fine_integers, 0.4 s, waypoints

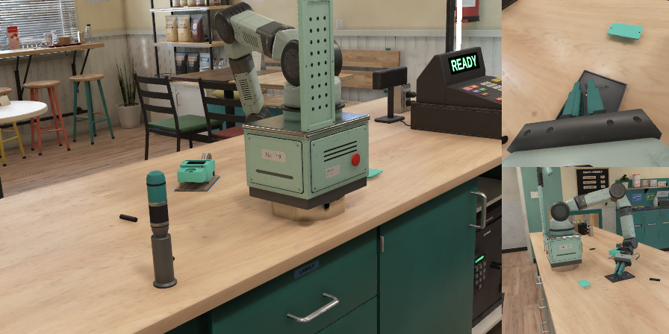R 237 -335 32, -63 -50 -59, -62 78 0, 13. Camera -1038 1251 552, 68 -69 -26, -72 -69 -5
23704,-33484,3217,7288,-21032,3748,1321

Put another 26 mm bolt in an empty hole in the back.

23774,-33549,1925,7287,-21032,3747,1321
